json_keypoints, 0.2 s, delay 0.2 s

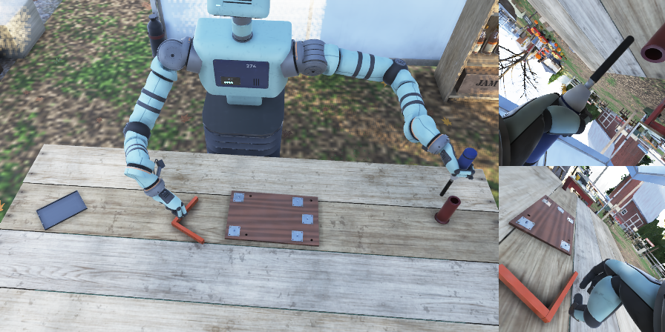R 549 -172 848, 0 0 -100, 49 87 0, 4, tips 14 27 90, 15 51 92, 5 36 62. L 452 719 1031, 18 98 -7, -98 19 11, 0, tips 30 -55 85, 16 -30 60, 5 -28 60. Base. Camera 1200 114 1905, -63 -5 -77, -8 100 0
{"right": {"points": [548.7, -172.2, 968.2, 543.3, -182.8, 848.2, 555.2, -161.7, 848.2], "thumb": [14.4, 27.0, 90.4], "index": [15.1, 51.5, 91.7], "middle": [5.1, 36.1, 62.2]}, "left": {"points": [429.6, 601.1, 1039.4, 441.9, 720.7, 1032.5, 461.5, 716.8, 1030.3], "thumb": [30.4, -55.4, 85.4], "index": [16.4, -29.8, 59.7], "middle": [5.1, -28.4, 59.6]}, "base": [0.0, 0.0, 0.000]}

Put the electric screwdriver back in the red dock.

{"right": {"points": [548.1, -172.3, 967.1, 542.6, -183.0, 847.1, 554.4, -161.9, 847.1], "thumb": [14.4, 27.1, 90.4], "index": [15.0, 51.4, 91.5], "middle": [4.8, 36.2, 61.8]}, "left": {"points": [424.6, 608.0, 1043.2, 429.6, 728.1, 1036.0, 449.3, 725.4, 1033.7], "thumb": [27.7, -61.6, 81.1], "index": [17.5, -36.6, 43.8], "middle": [4.1, -37.4, 47.6]}, "base": [0.0, 0.1, 0.000]}
